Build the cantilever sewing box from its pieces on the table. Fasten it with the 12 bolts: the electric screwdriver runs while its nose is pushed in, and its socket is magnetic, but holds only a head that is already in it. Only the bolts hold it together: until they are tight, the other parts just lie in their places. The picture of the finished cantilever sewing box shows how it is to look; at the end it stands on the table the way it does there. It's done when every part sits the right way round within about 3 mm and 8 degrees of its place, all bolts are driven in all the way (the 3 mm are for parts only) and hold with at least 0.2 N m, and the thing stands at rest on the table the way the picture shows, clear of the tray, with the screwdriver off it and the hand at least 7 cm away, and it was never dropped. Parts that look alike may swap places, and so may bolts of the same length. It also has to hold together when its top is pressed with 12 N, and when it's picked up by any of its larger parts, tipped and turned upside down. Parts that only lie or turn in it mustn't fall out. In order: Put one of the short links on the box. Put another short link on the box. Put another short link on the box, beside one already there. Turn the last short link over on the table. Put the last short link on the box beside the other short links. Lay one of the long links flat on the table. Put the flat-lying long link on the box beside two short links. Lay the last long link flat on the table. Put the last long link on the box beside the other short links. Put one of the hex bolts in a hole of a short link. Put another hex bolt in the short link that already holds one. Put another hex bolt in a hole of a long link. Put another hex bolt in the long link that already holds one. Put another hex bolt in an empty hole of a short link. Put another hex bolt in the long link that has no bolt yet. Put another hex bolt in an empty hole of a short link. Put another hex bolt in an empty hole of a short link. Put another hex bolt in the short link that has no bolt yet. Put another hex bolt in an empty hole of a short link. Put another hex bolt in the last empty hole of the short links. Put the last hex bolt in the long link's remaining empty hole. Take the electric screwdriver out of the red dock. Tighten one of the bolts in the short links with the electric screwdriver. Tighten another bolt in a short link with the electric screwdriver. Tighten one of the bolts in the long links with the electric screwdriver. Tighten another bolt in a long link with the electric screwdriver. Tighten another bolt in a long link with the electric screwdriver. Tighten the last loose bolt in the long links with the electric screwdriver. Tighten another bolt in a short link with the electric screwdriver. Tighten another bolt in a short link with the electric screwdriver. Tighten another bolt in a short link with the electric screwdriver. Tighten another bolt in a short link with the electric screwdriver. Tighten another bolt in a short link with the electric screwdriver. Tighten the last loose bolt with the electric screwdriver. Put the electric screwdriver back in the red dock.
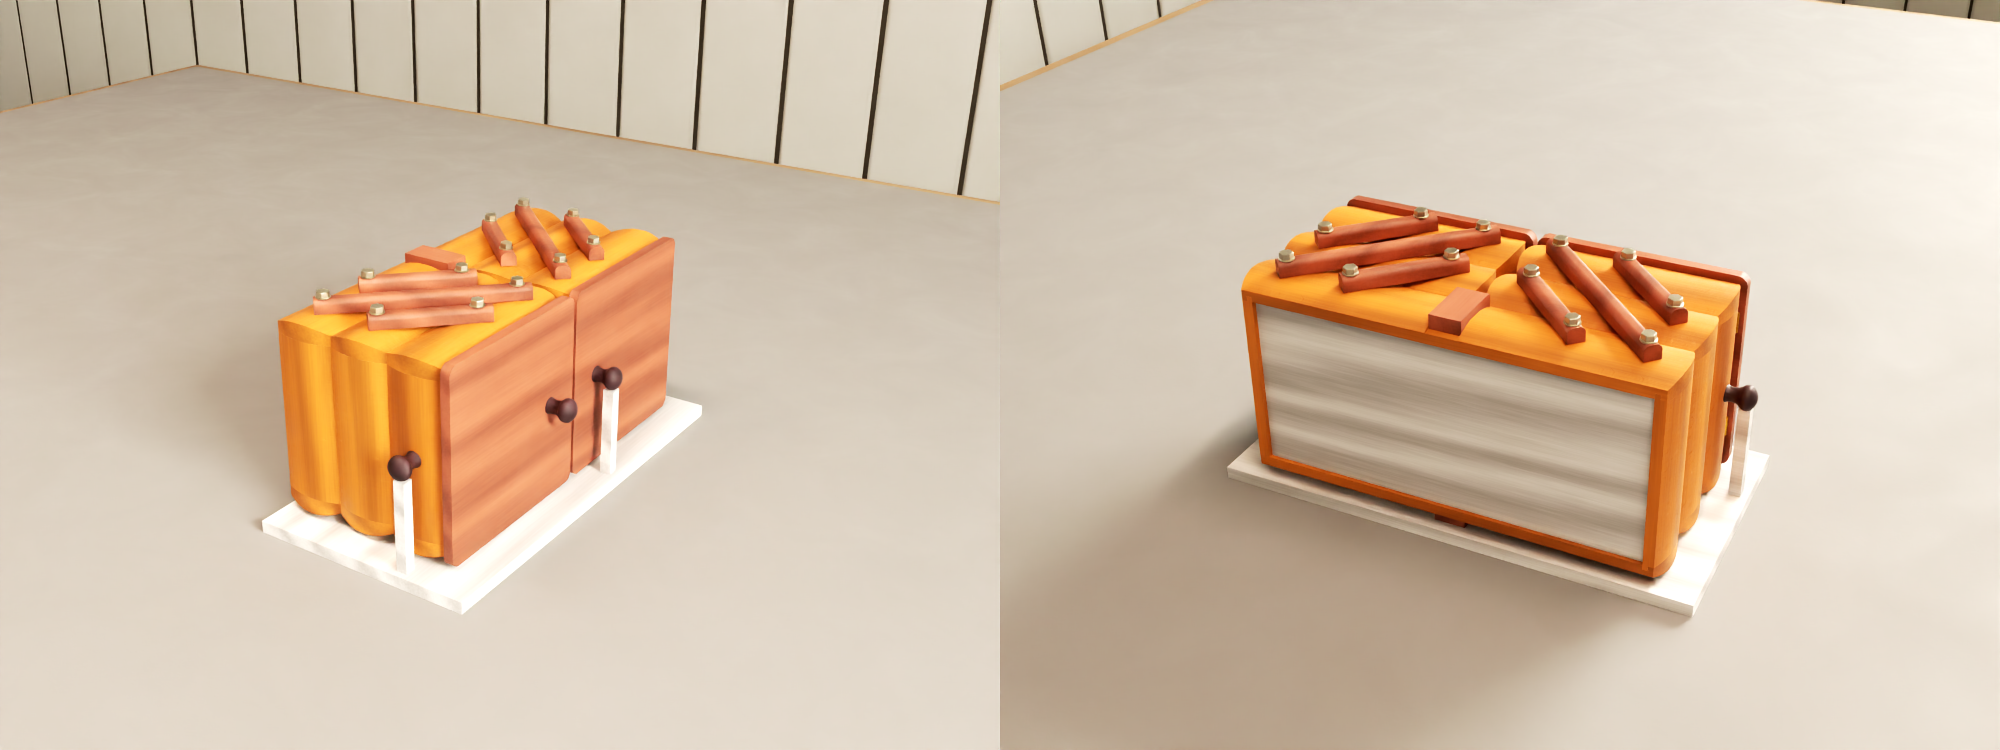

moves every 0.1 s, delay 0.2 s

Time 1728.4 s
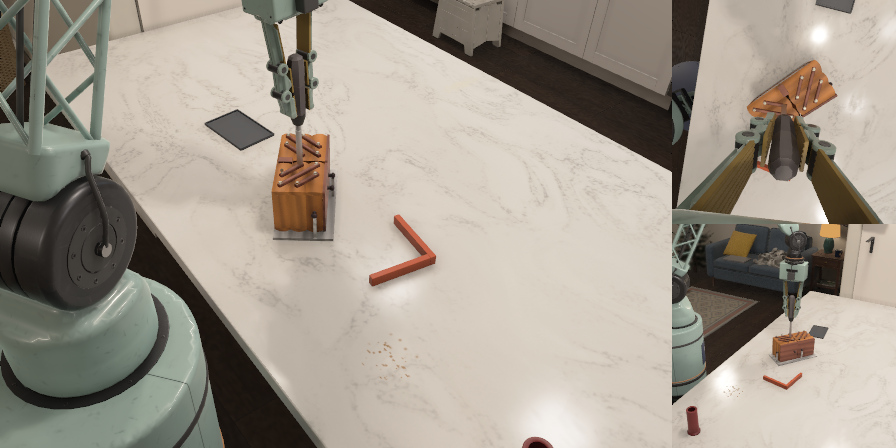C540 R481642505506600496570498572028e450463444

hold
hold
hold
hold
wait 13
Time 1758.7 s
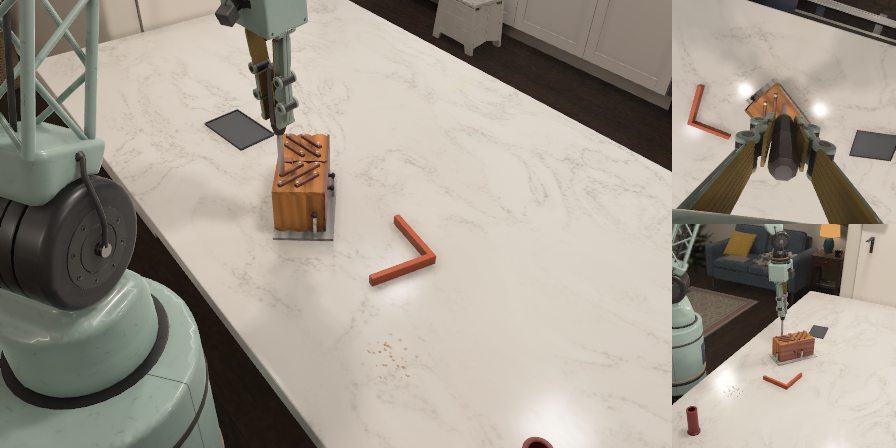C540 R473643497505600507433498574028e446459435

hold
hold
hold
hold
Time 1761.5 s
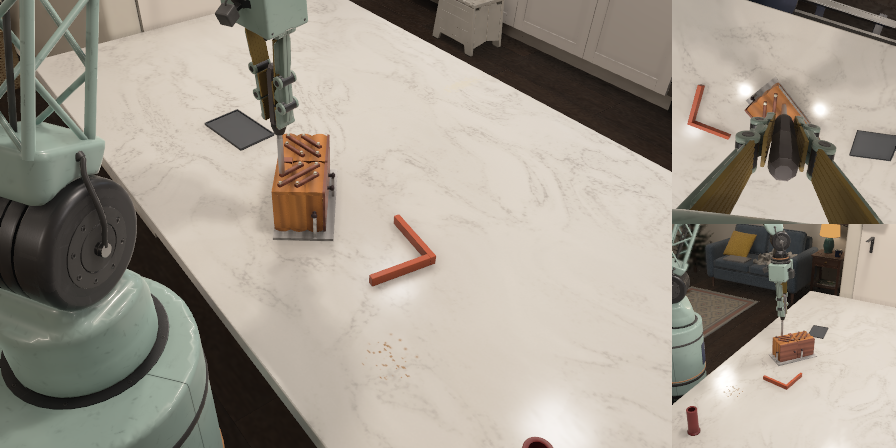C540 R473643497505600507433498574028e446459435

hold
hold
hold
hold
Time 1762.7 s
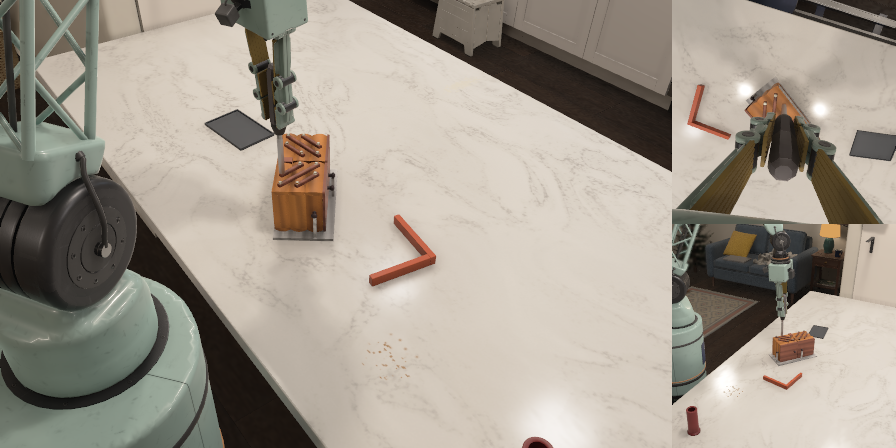C540 R473643497505600507433498574028e446459435

hold
hold
hold
hold
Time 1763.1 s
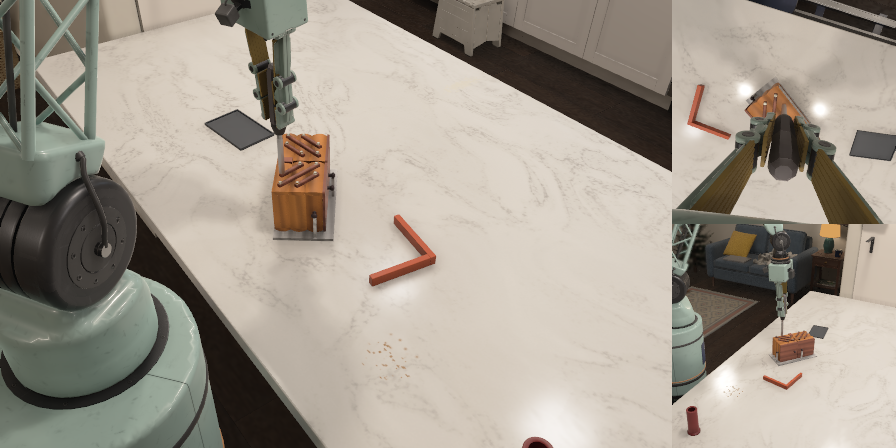C540 R473643497505600507433498574028e446459435

hold
hold
hold
hold
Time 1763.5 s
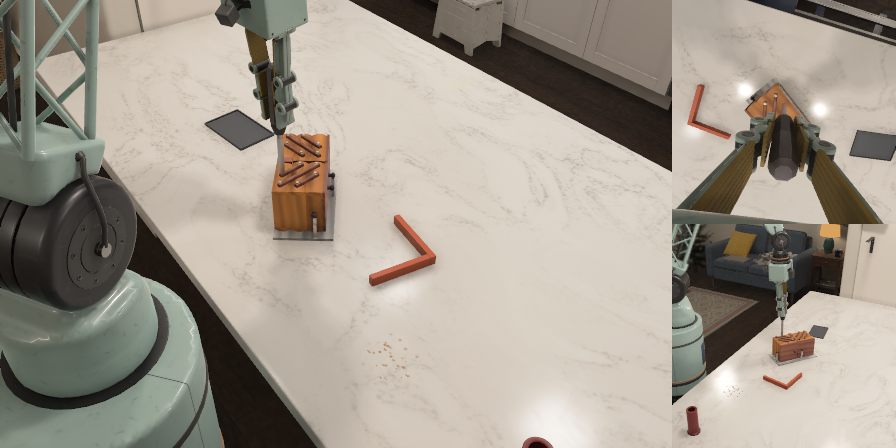C540 R473643497505600507433498574028e446459435

hold
hold
hold
hold
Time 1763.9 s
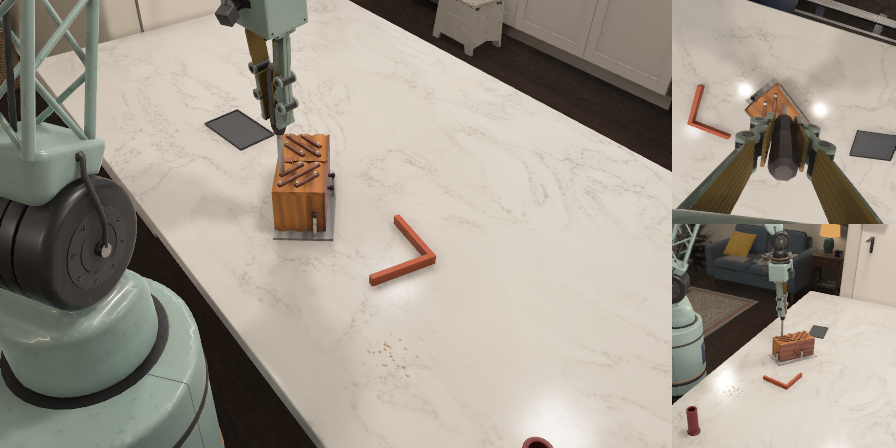C540 R473643497505600507433498574028e446459435

hold
R500503500
R500504500
hold
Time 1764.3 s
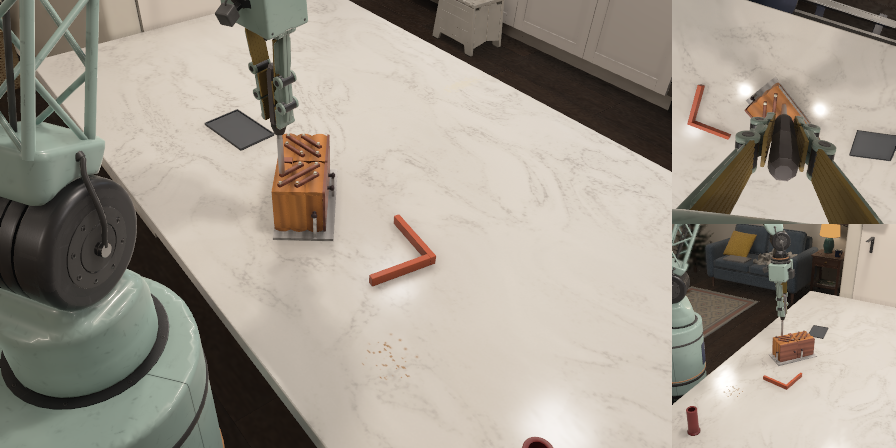C540 R473643497505600507433498574028e446459435

hold
R500503500
hold
R500504500
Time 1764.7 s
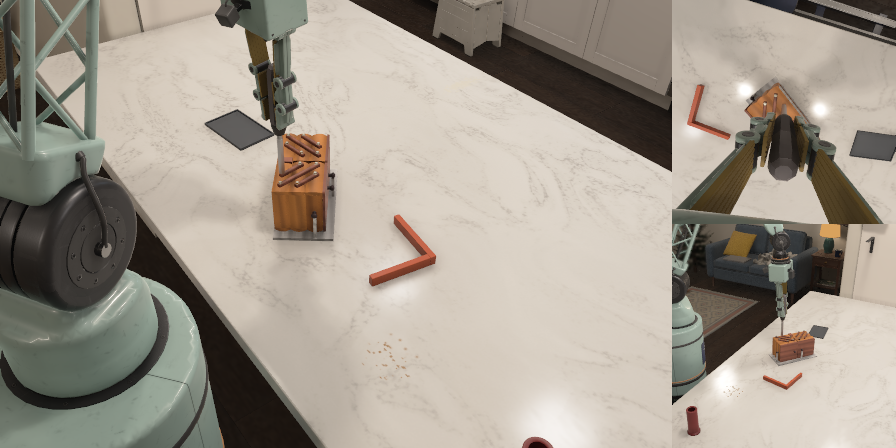C540 R473643497505600507433498574028e446459435

hold
hold
hold
hold
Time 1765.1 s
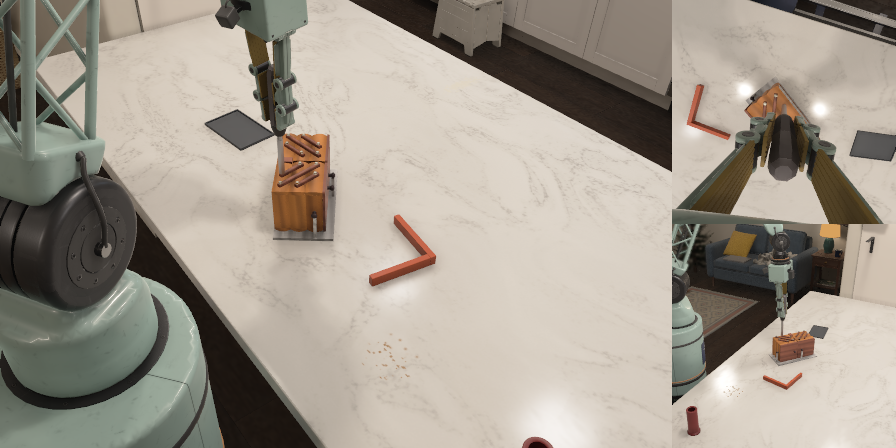C540 R473643497505600507433498574028e447459435

hold
hold
hold
hold
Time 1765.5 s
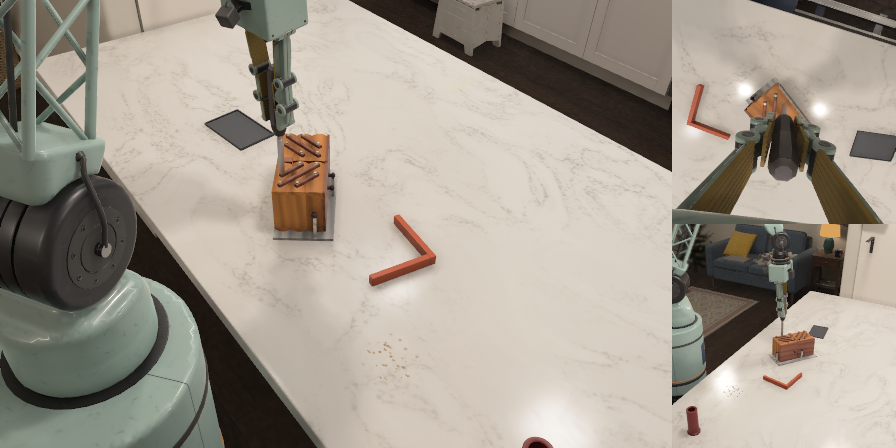C540 R473643497504600507433498574028e447459435

hold
hold
hold
hold
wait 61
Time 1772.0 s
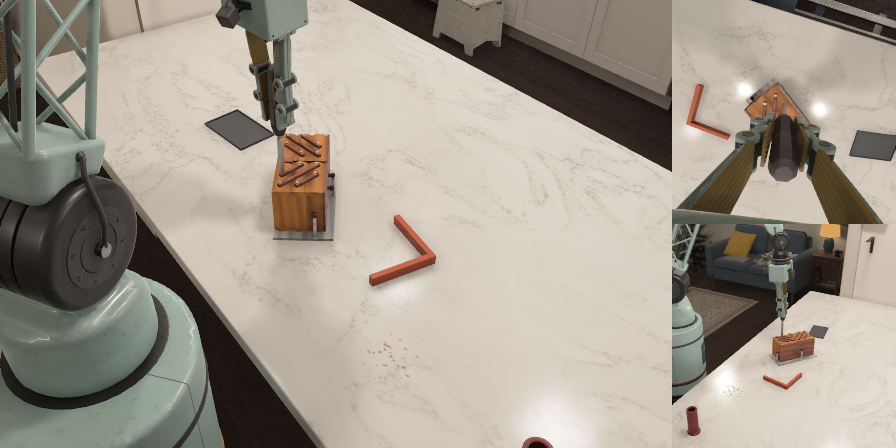C540 R473643497504600507433498574028e447459435

hold
hold
hold
hold
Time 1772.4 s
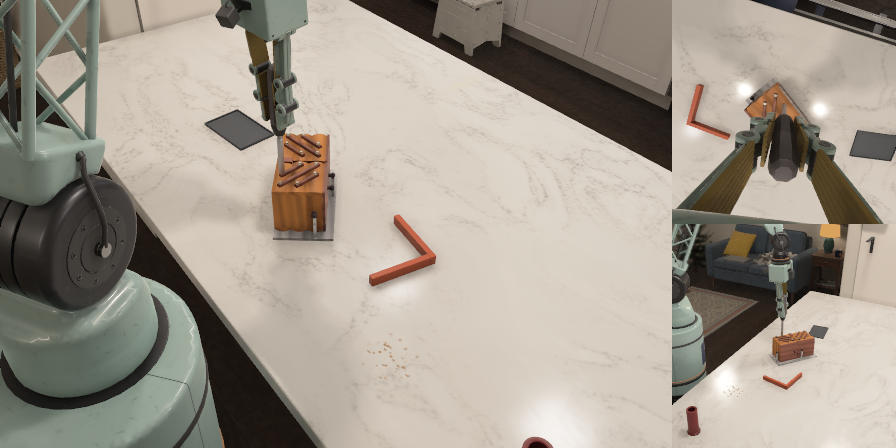C540 R473643497505600507433498574028e447459435

hold
hold
hold
hold
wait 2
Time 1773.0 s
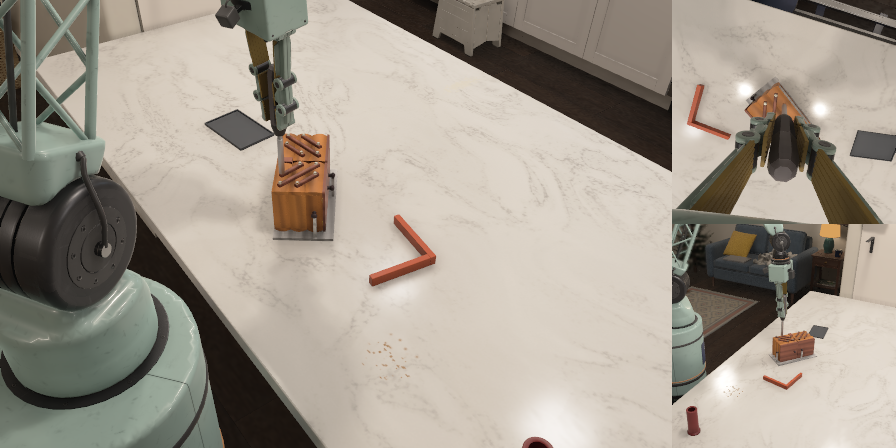C540 R473643497505600507433498574028e447459435

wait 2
R500503500500499501500
R500501500500498501500
R500500499500498500500
R499499499500497500500
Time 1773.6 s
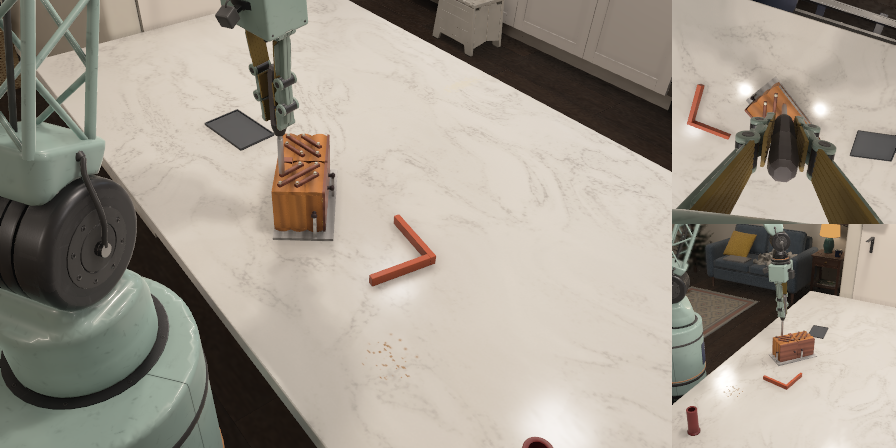C540 R474643497504600507432498573028e447459435

R499499499500497500500
R500499500
R500497500
R500496500
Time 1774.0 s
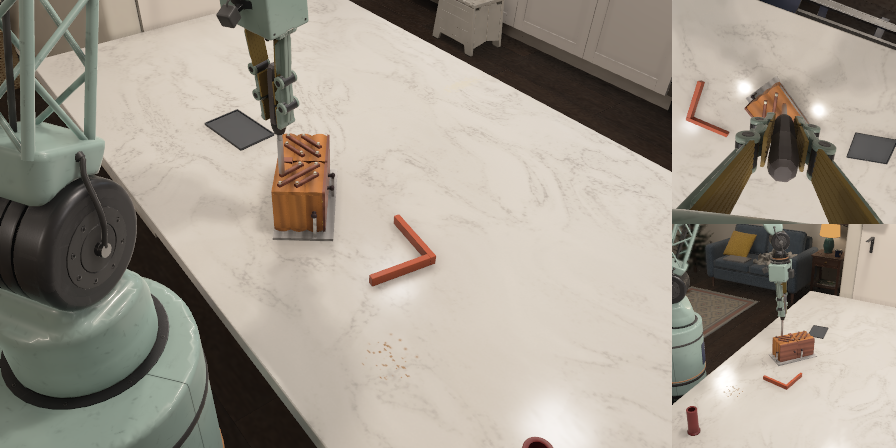C540 R473643497505600507429498571028e446459434

R500495500
R500495500
hold
hold
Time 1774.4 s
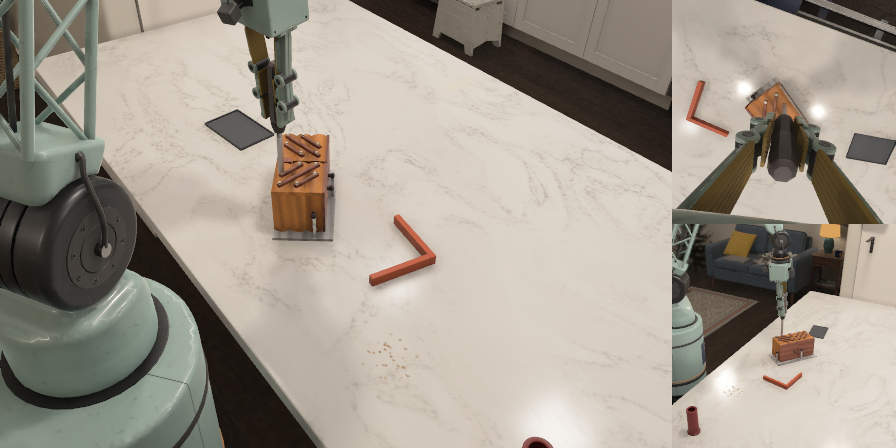C540 R473642497504600507429498571028e446459433

R500499500
hold
hold
hold
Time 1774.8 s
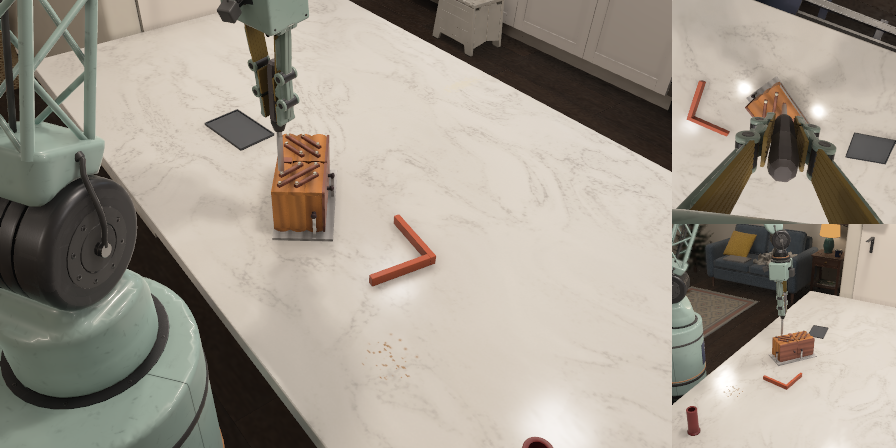C540 R473641497504600507429498571028e446459433

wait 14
R500499500500499500500
hold
hold
hold
hold
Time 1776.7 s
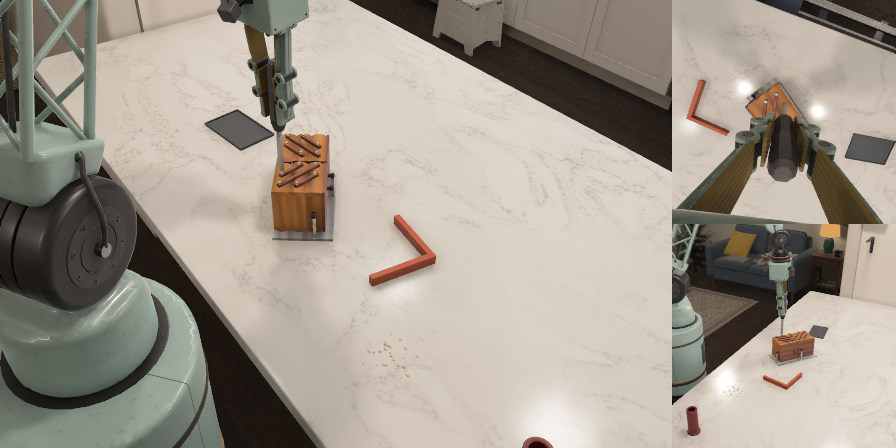C540 R473641497504600507429498570028e446458433

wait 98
R500498500
R501497499500501500500
R503494495500502500500
R507491490500503500500
R512489483500504500500
R516489478499506501500
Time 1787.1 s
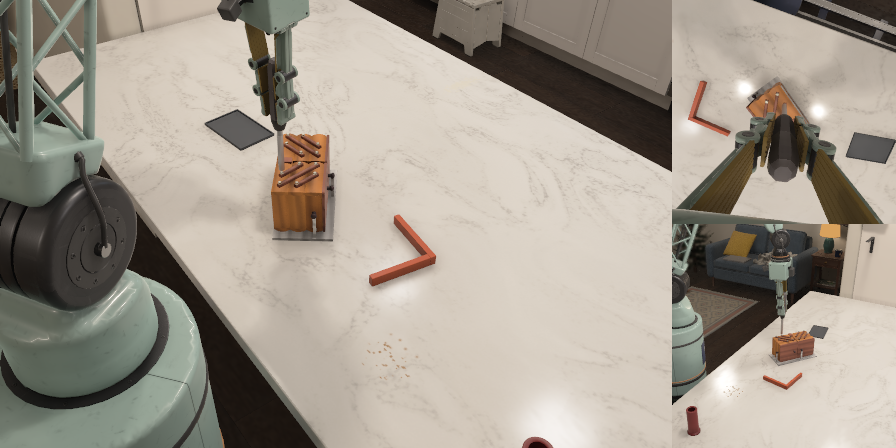C540 R474640496504600507430498571028e446457430

R520488471498508501500
R523489466498510500500
R526492463497511500500
R527495462497511500500
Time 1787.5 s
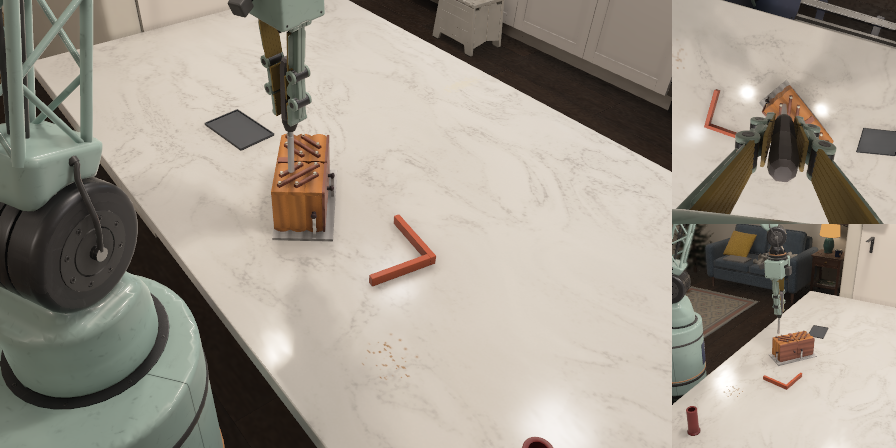C540 R482635486502600507437496578028e447455420

R528499462496511500500
R527502461496511500500
R526505463496510499500
R524507466497509499500
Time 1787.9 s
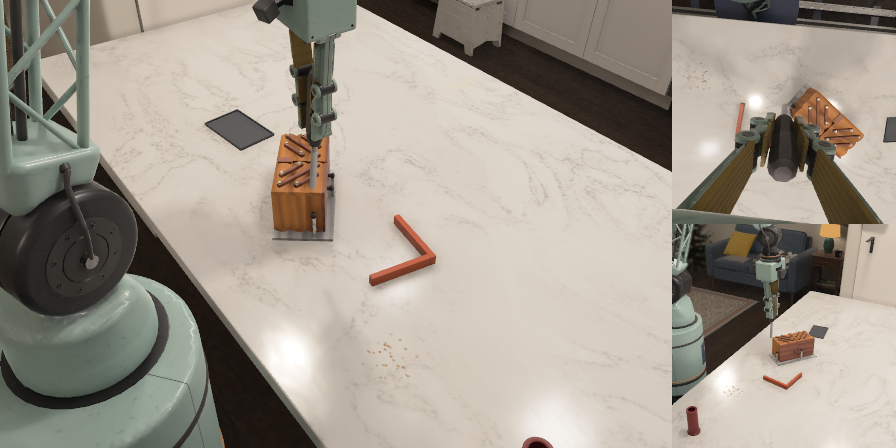C540 R492633472501600505449496586028e450454414

R520508472497508499500
R515508478497506499500
R510506486497504499500
R506503492
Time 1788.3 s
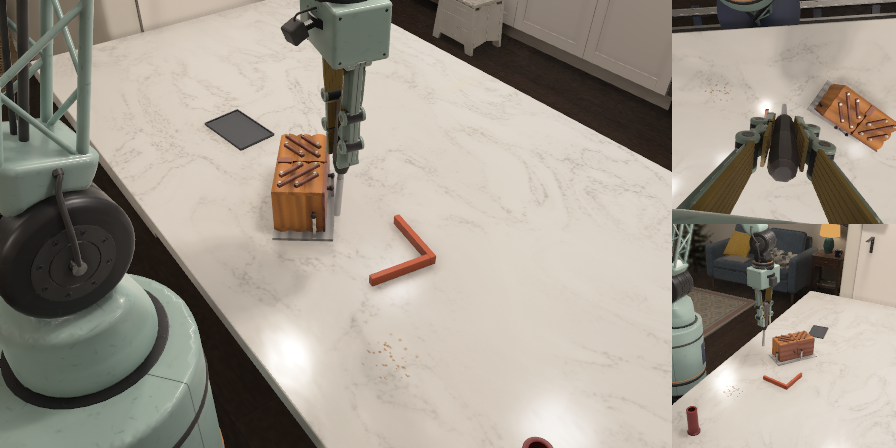C540 R503637456500600504463496593028e457454410

R502501496498501499500
R500500499
hold
hold
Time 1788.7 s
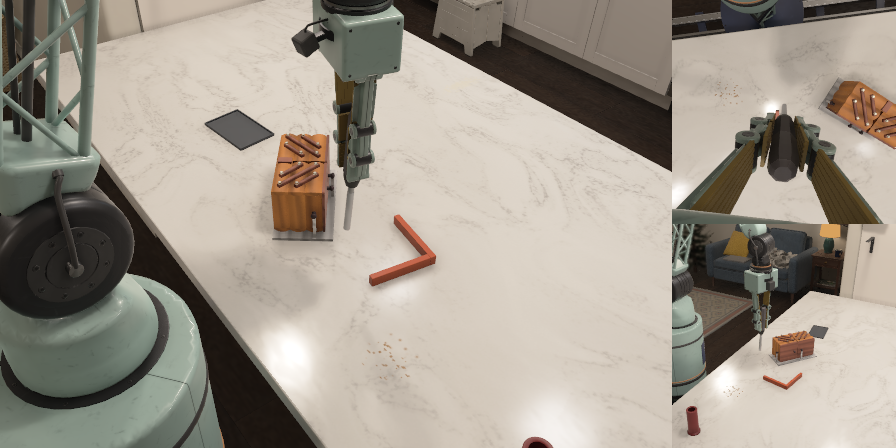C540 R506638453500600502465499594028e458455411

hold
hold
hold
hold
hold
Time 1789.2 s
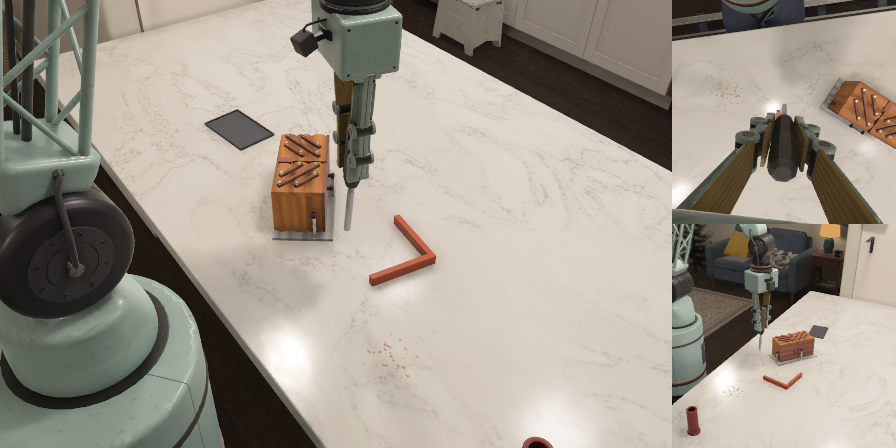C540 R505638453501600501465499594028e458455411

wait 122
R501499498
R503499495500502500500
R506499490500503500500
R509500484500505499500
R514500475499507499500
R519500468499510498500
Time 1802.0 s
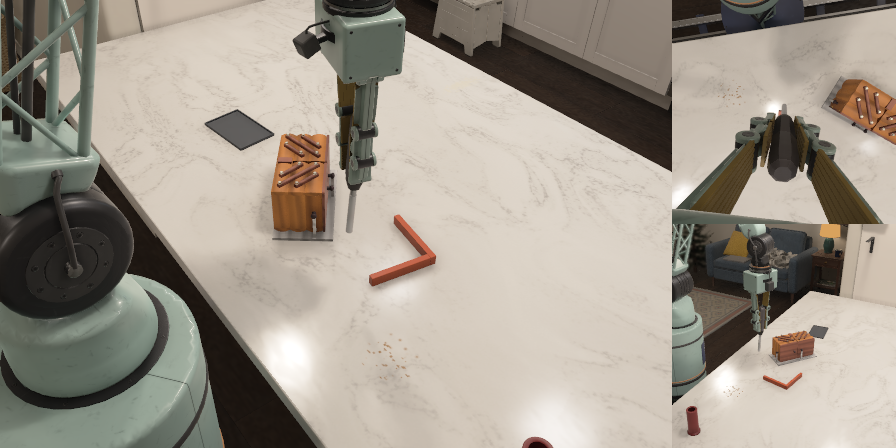C540 R507638451501600501468499595028e459455410

R523499462499512498500
R525500458498513498500
R526500455497513498500
R526501455497514497500
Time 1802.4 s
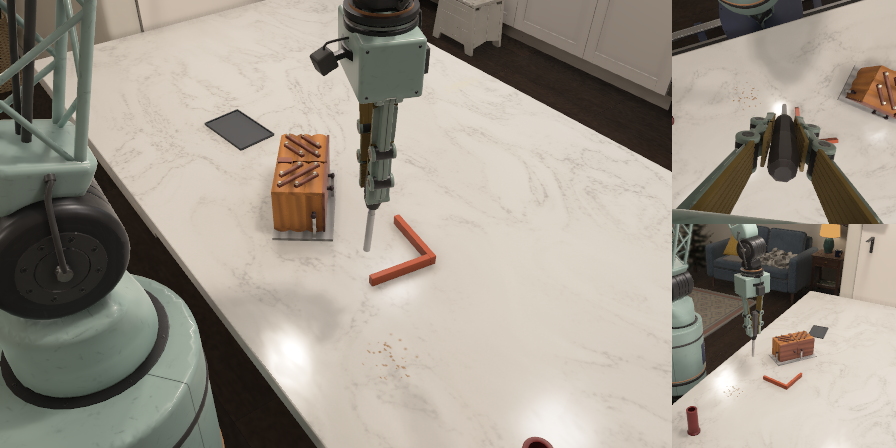C540 R514638438501600503481497598028e461454404

R525500454497514497500
R525500455496514497500
R526500455496514498500
R527500456496514498500
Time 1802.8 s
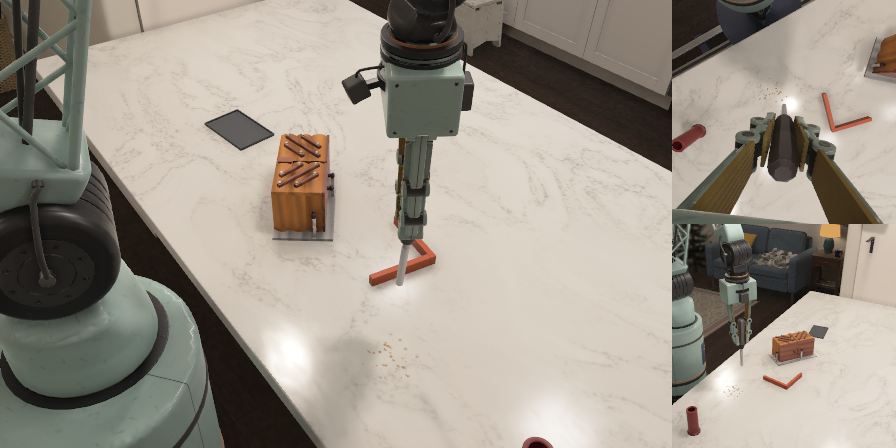C540 R526639419503600503501497600028e466455396

R527500456496513498500
R526500455496513498500
R526500455497514498500
R526500455497514498500
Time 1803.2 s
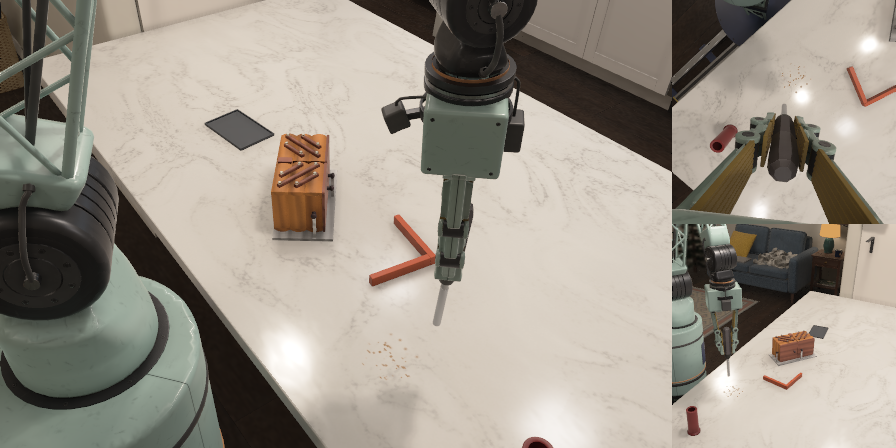C540 R538639398505600501523498597028e473456388

R526500455497514498500
R526499455497514498500
R525500456497513498500
R524500459497512498500
